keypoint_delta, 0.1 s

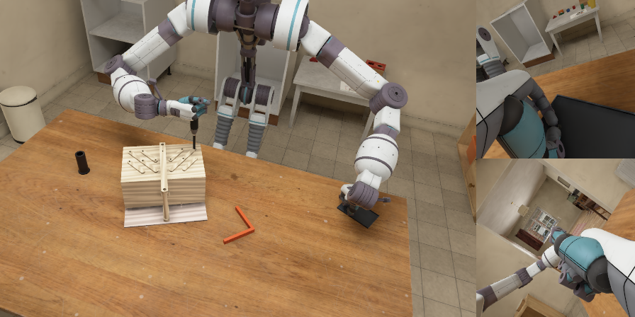R -38 786 1224, 84 -1 54, 54 -1 -84, 0, tips 70 123 96, 32 46 75, 7 44 71. L 558 1147 1043, 10 99 4, 9 4 -100, 0, tips 24 -46 133, 27 -71 136, 9 -54 92. Base. Camera 1150, 6 65 75, 100 -8 0

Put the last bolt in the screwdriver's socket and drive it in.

R500504499499496501499497501t500500500i500501499m500503497 L500503500501500499501500499t500500500i500500500m500500500
